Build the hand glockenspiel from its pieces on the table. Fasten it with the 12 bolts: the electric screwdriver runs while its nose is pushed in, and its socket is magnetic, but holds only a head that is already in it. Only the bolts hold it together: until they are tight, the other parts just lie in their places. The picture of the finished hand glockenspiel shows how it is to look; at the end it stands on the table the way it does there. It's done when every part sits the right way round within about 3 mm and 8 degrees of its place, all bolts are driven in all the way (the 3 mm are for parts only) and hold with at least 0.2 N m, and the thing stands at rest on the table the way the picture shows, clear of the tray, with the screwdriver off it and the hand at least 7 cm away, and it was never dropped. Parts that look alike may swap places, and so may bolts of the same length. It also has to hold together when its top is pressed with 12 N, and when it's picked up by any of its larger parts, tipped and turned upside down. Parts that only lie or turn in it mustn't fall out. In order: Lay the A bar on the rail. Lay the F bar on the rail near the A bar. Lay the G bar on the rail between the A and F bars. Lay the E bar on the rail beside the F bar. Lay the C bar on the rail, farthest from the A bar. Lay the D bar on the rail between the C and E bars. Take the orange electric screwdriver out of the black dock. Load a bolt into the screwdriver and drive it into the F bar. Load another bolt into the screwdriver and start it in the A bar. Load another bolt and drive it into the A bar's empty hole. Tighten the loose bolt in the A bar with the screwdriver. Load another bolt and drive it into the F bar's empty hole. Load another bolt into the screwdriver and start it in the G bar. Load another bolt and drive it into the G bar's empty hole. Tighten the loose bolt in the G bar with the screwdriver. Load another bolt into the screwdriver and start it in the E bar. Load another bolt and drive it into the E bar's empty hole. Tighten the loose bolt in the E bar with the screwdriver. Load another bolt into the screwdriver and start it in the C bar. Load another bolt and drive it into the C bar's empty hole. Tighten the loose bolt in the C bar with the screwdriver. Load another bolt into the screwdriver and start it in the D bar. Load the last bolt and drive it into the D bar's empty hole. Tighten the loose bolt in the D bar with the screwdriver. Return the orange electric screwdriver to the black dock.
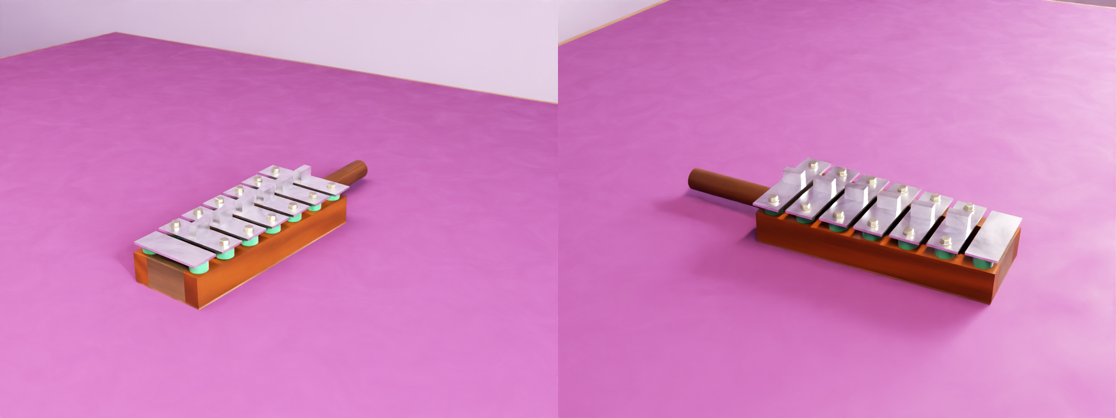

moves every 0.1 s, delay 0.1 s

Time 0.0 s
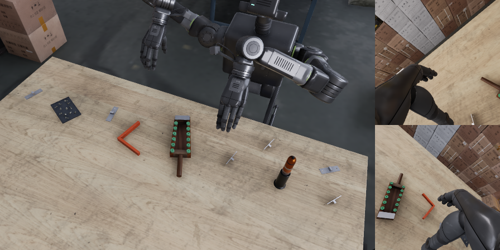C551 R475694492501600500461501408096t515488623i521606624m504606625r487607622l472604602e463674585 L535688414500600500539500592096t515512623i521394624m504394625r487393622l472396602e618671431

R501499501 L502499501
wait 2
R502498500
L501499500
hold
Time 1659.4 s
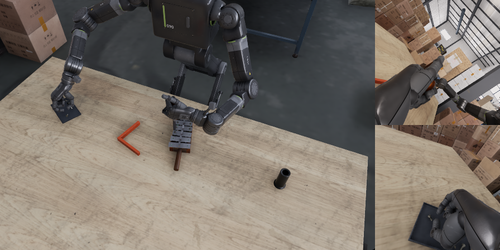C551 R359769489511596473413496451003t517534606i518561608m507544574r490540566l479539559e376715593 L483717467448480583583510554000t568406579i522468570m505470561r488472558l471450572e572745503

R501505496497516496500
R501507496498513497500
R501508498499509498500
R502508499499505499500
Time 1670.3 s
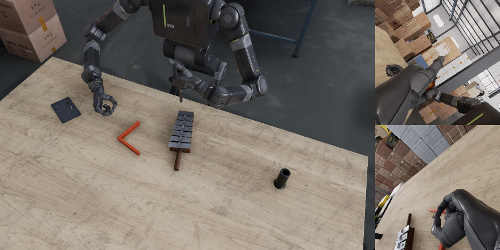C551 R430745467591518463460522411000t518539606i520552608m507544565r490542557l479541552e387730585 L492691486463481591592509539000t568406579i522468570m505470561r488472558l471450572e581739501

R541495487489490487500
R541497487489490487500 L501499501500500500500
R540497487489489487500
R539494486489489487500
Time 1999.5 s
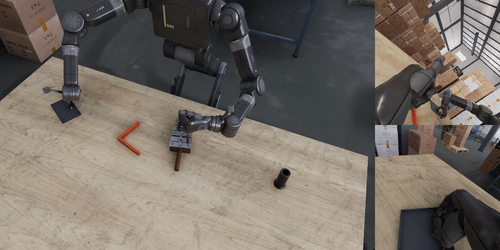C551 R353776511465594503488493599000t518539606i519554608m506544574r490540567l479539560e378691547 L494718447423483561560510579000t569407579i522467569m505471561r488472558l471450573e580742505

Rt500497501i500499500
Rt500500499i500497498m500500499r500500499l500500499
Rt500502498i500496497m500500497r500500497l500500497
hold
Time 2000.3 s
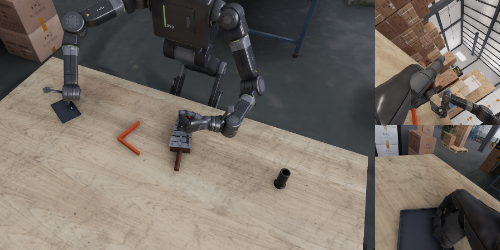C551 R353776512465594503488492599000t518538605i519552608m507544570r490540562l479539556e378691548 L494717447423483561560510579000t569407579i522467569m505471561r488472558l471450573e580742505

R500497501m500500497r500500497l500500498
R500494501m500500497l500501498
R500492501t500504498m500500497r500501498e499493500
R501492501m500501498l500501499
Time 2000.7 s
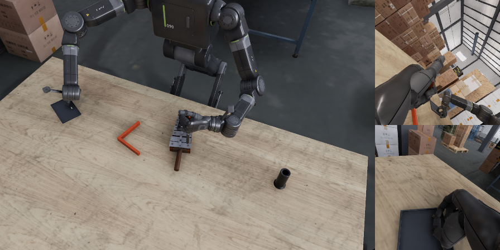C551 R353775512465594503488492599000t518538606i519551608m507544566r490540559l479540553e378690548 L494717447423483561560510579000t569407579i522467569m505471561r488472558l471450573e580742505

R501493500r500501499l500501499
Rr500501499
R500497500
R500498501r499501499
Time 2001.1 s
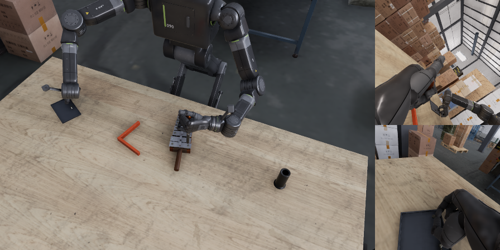C551 R353773511465594503488492599000t518538606i519551608m507545564r490542558l479541552e378689548 L494718447423483561560510579000t569407579i522467569m505471561r488472558l471450573e580742505

hold
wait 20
Rt501504498
hold
hold
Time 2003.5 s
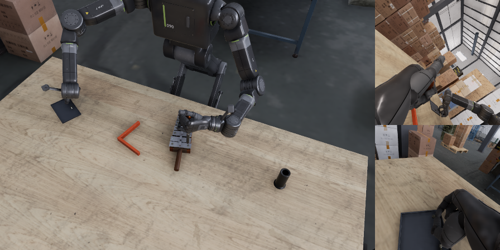C551 R353773512465594503488492599000t518538606i519551608m507545564r490542557l478541552e378689548 L494717447423483561560510579000t569407579i522467569m505471561r488472558l471450573e580742505

hold
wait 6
R501496500499499500500 L501494503500501500500
R502492499i500497499 L501489507500503500500
R507486498496496501500 L502480513499506499500
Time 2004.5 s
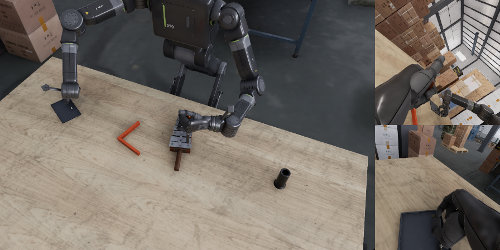C551 R353772511465594502487493599000t518538606i519551608m507545564r490542557l478541552e377688548 L494716447423482562561509579000t569407579i522467569m505471561r488472558l471450573e581742505

R512481497493493501500 L502473518499509499500
R518480495490489500500 L502465524499512500500
R522480492489486500500 L501460528499514500500
R525482491487485500500 L502462533499515500500
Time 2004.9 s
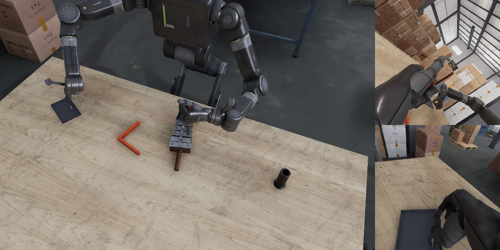C551 R359766509465593488476503597000t518538606i519551608m507545564r490542557l478541552e373682555 L495705455432483572571510570000t569407579i522467569m505471561r488472558l471450573e584738502

R525482491487485500500 L503468538500515499500
R525483492487485500500 L503477544500515499500e510494499
R525483493486485500500 L502484548499515500500
R524484493486485499500 L502490546499514500500
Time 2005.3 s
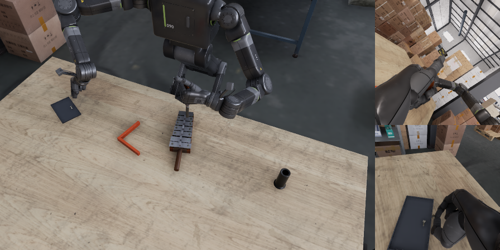C551 R369759504469588464456520587000t518538606i519551608m507545564r490542557l478541552e370678562 L496694472448483584584509553000t569407579i522467569m505471561r488472558l471450573e587736501

R524483492486484500500e495491515 L503493542499512500500
R524483491487484500500 L503495531500509500500
R524484491487485500500 L502497520500506500500
R523483491486485500500 L501498510e502497502
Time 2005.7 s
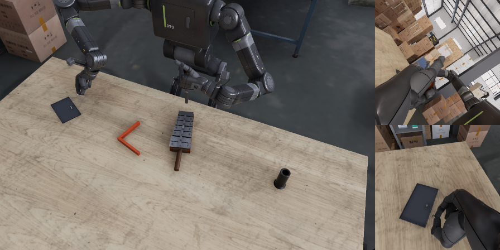C551 R381751499481578440437537568000t518538606i519551608m507545564r490542557l478541552e368675568 L498691488462483591591509539000t569407579i522467569m505471561r488472558l471450573e588737503

R522483491486484500500
R522483490486484500500
R522485490487485500500
R522485489487485500500
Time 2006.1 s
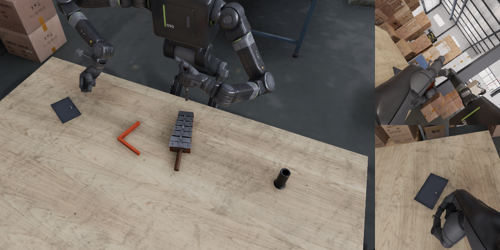C551 R389745494494566426425547547000t518538606i519551608m507545564r490542557l478541552e367674573 L498692489463483591592509539000t569407579i522467569m505471561r488472558l471450573e589736503

R523487489486484500500
R524491488486484500500
R526496487486484500500
R528500486486485500500
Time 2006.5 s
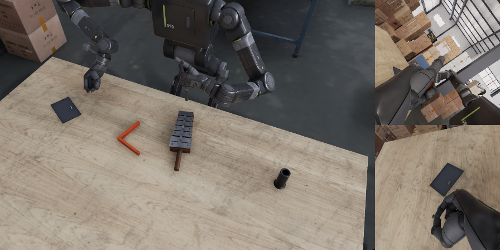C551 R399740489512551415418553521000t518538606i519551608m507545564r490542557l478541552e367676576 L498692489463483591592509539000t569407579i522467569m505471561r488472558l471450573e589736503

R529503486486485500500
R528503487487484500500
R527502488487484500500
R527501487486484500500
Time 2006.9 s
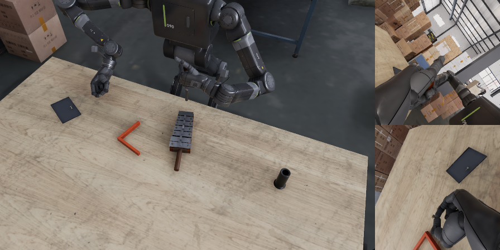C551 R412740483531535411416554492000t518538606i519551608m507545564r490542557l478541552e367682575 L498692489463483591592509539000t569407579i522467569m505471561r488472558l471450573e589736503

R528501485486485500500
R528500485486485500500t500504497
R528500486486485500500
R527501487486484500500
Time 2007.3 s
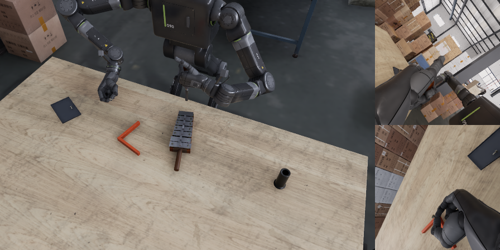C551 R424740477550518415421549464000t518538606i519551608m507545564r490542557l478541552e369689571 L498692489463483591592509539000t569407579i522467569m505471561r488472558l471450573e589736503

R527502487487484500500t500504498
R527503486486484500500
R526502485486485500500e508519487
R525502484486485500500t501505498
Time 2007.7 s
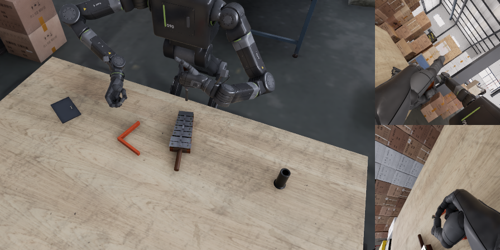C551 R436740471568502426432540439000t517538606i519551608m507545564r490542557l478541552e372696567 L498692489463483591592509539000t569407579i522467569m505471561r488472558l471450573e589736503

R525501484486485500500
R526501484487485500500
R527499483487485500500i501496498e514517479
R528499483486484500500
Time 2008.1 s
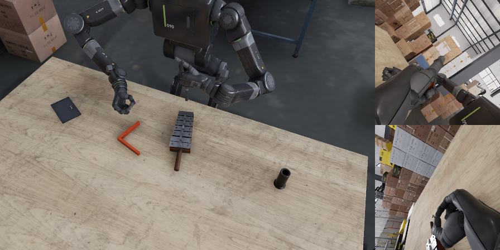C551 R447740465582490443447527419000t517538606i519552609m507545564r490542557l478541552e376704560 L498692489463483591592509539000t569407579i522467569m505471561r488472558l471450573e589736503

R528500483486484500500
R526500485488486500500
R524500486489488500500
R518500490491491501500
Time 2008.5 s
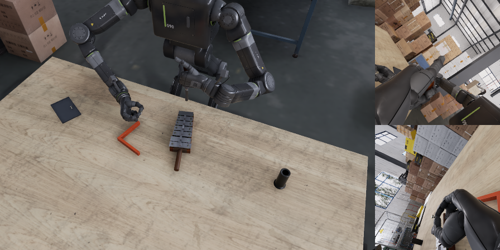C551 R459740459591481464466511407000t517539606i519552609m507545564r490542557l478541552e384708548 L498692489463483591592509539000t569407579i522467569m505471561r488472558l471450573e589736503

R512501494494494501500
R506500499
R502499501499499500500
hold
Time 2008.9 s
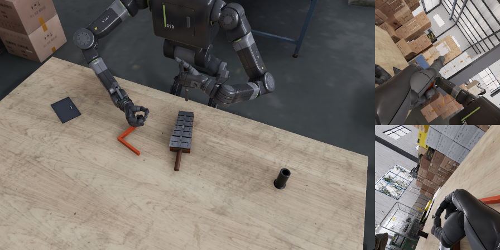C551 R463741457594480473473503404000t517539606i519552609m507545564r490542557l478541552e387709544 L498692488463483591592509539000t569407579i522467569m505471561r488472558l471450573e589736503

hold
hold
hold
hold
R500499501
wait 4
Ri501496497
hold
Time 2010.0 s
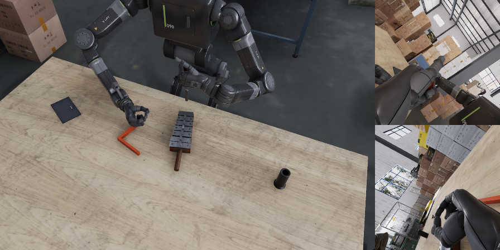C551 R463741457594480473473503404000t517539606i519552609m507545564r490542557l478541552e387709544 L498692488463483591592509539000t569407579i522467569m505471561r488472558l471450573e589736503

Rt500504498
Ri500496497
hold
hold
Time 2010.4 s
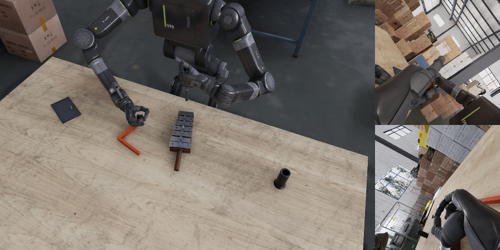C551 R463741457594480473473503404000t517539606i519552609m507545564r490542557l478541552e387709544 L498692488463483591592509539000t569407579i522467569m505471561r488472558l471450573e589736503

Rt501503498
hold
hold
hold
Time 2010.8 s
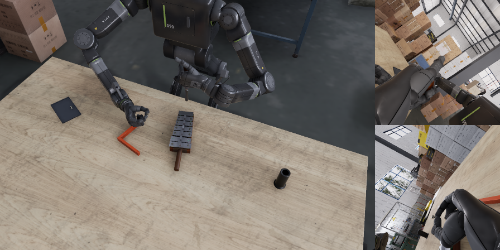C551 R463741457594480473473503404000t517538606i519552608m507545564r490542557l478541552e387709544 L498692488463483591592509539000t569407579i522467569m505471561r488472558l471450573e589736503

hold
hold
hold
hold
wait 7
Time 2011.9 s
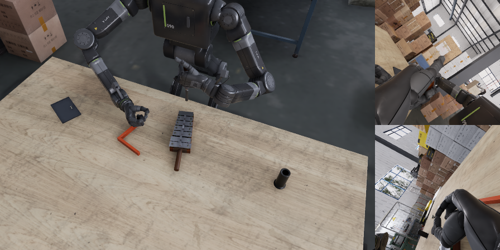C551 R463741457594480473473503404000t517538606i519552608m507545564r490542557l478541552e387709544 L498692488463483591592509539000t569407579i522467569m505471561r488472558l471450573e589736503

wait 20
L499498501499499500500
L496497499499498500500
L490496496499495501500
L481495493499491502500
L473494489499486503500
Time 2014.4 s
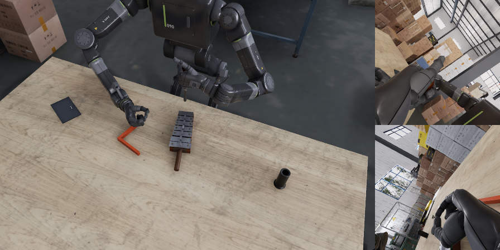C551 R463741457594480473473503404000t517538606i519552608m507545564r490542557l478541552e387709544 L494691486457483589589511545000t569407579i522467569m505471561r488472558l471450573e587737503

L465493484499483503500
L461494481499481503500
L457496481499480504500
L456498482499479504500
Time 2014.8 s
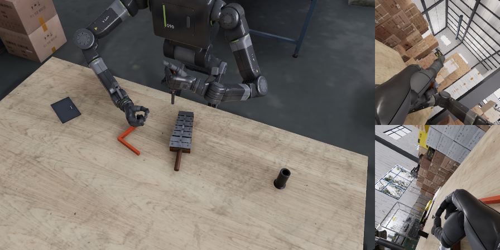C551 R463741457594480473473503404000t517538606i519552608m507545564r490542557l478541552e387709544 L478689478438481576575516565000t569407579i522467569m505471561r488472558l471450573e578741502

L455499483499479504500
L459500485499481504500
L465501488499483503500e482504497
L473504491499486502500
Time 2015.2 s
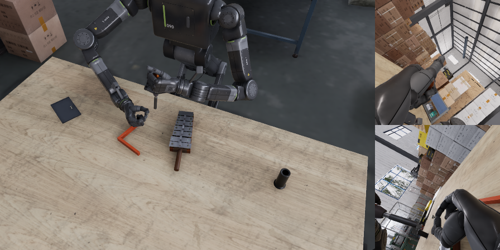C551 R463741457594480473473503404000t517538606i519552608m507545564r490542557l478541552e387709544 L460689471422478558555520581000t569407579i522467569m505471561r488472558l471450573e568744501

L483506494500491501500
L492507497500495501500
L497506499
L500504500
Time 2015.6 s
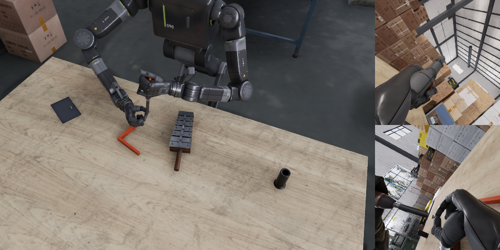C551 R463741457594480473473503404000t517538606i519552608m507545564r490542557l478541552e387709544 L455692469418476551547521586000t569406579i522467569m505471561r488472558l471450573e564746503

L501501501500499499500
hold
L500499501
hold
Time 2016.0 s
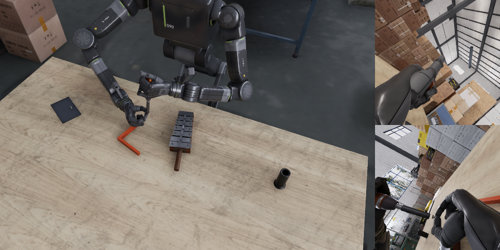C551 R463741457594480473473503404000t517538606i519552608m507545564r490542557l478541552e387709544 L455693469417476550546521586000t569406579i522467569m505471561r488472558l471450573e565746503

hold
hold
L501498501
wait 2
Rt501503499
hold
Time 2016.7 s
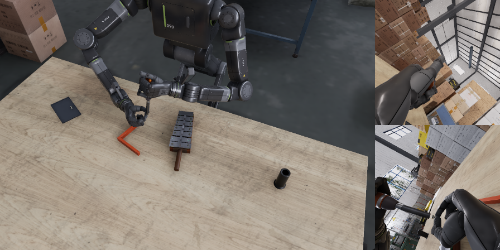C551 R463741457594480473473503404000t517538606i519552608m507545564r490542557l478541552e387709544 L455693469417476550546521586000t569406579i522467569m505471561r488472558l471450573e565746503

hold
hold
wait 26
R500498501500499499500
R501497500498497498500
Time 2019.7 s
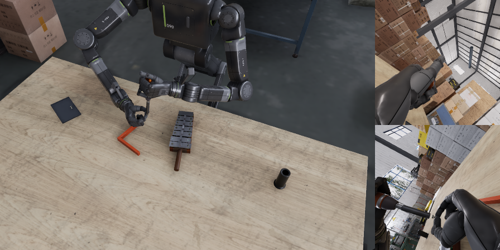C551 R463741457594480473473503404000t518538606i519552608m507545564r490542557l478541552e387709544 L455693469417476550546521586000t569406579i522467569m505471561r488472558l471450573e565746503

R501496500497496498500
R502497501498497498500
hold
R501498502
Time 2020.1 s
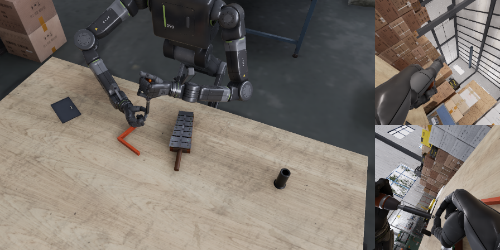C551 R463740457594476477477502403000t518538606i519552608m507545564r490542557l478541552e388709542 L455693468417476550546521586000t569406579i522467569m505471561r488472558l471450573e565746503

R500497502500501500500
R500497501499504500500
R501498501499508500500
R502499502499509500500
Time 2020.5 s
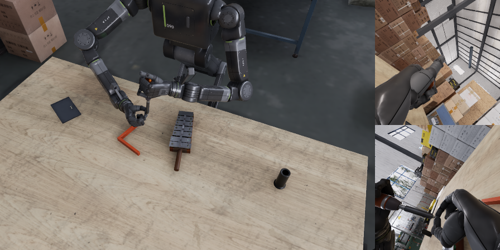C551 R463739457594476474474501404000t518538606i519552608m507545564r490542557l478541552e388710544 L455693469417476550546521586000t569406579i522467569m505471561r488472558l471450573e565746503

R501498503499507500500
R499499502500499500500
R499499500501491500500
R499498499501486501500t500504498
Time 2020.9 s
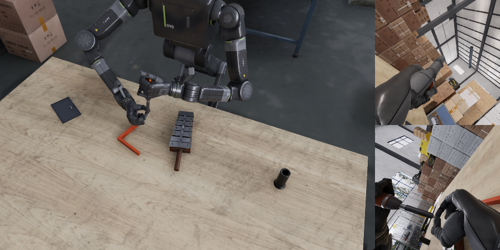C551 R463739458592476470469501405000t518538606i519552608m507545564r490542557l478541552e388711545 L455693469417476550546521586000t569406579i522467569m505471561r488472558l471450573e565746503

R500498499502484501500
R500498499502487501500
R501498499501492501500
R501498500500502500500
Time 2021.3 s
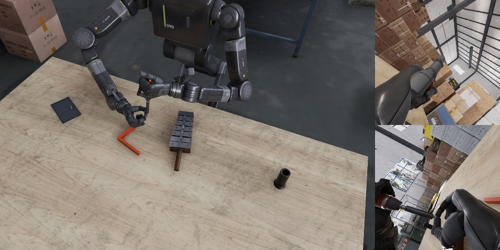C551 R463739457597477488488503401000t518538606i519552608m507545564r490542557l478541552e389705539 L455693468417476550546521586000t569406579i522467569m505471561r488472558l471450573e565746503

R501499501499509500500t500503498e498509509
R501499502498513499500
R501499503498511499500
R500500502500504500500t501504498
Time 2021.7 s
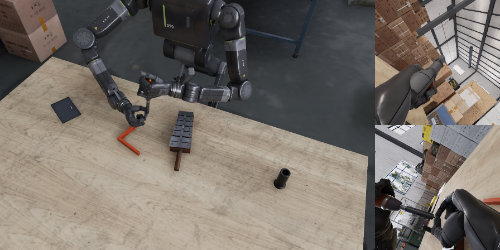C551 R464739457594476477476501403000t517538606i519551608m507545564r490542557l478541552e388709544 L455693469417476551546521586000t569406579i522467569m505471561r488472558l471450572e565746503

R500499501501498500500
R501500500500497500500
R501501501
R500502501
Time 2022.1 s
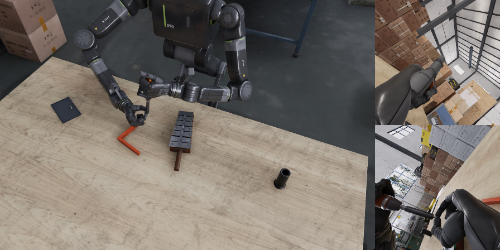C551 R464739457594476477477502403000t518538606i519551608m507545564r490542557l478541552e388709543 L455693468417476550546521586000t569406579i522467569m505471561r488472558l471450572e565746503

R500503502500501500500t500504498
R500505502500502500500
R500505502500502500500
R499503500
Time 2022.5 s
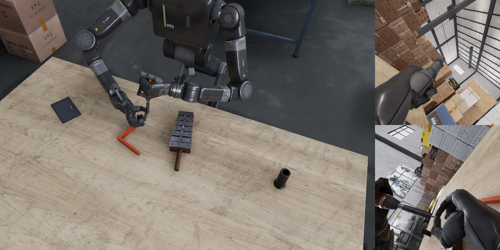C551 R463741458594476476475502403000t518539605i519551608m507545564r490542557l478541552e388710544 L455693469417476550546521586000t569406579i522467569m505471561r488472558l471450572e565746503

R499503500500501500500i501497498
hold
R500500501499501500500
hold
